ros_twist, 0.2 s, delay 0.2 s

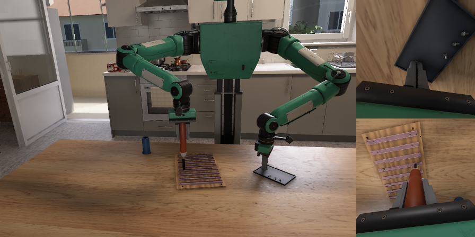R 597 -200 175, -2 -1 -100, 21 -98 0, 29. L 534 154 15, 0 0 -100, 94 -34 0, 2. Base. Camera 1617 -32 606, -93 -17 -32, -17 99 -4

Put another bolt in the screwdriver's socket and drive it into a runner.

right_twist: {linear: {x: -0.001, y: 0.000, z: -0.002}, angular: {x: 0.02, y: -0.03, z: 0.00}}
right_gripper: {position: 0.000}
left_twist: {linear: {x: 0.000, y: 0.000, z: 0.000}, angular: {x: 0.00, y: 0.00, z: 0.00}}
left_gripper: {position: 0.000}
cmd_vel: {linear: {x: 0.000, y: 0.000}, angular: {z: 0.00}}
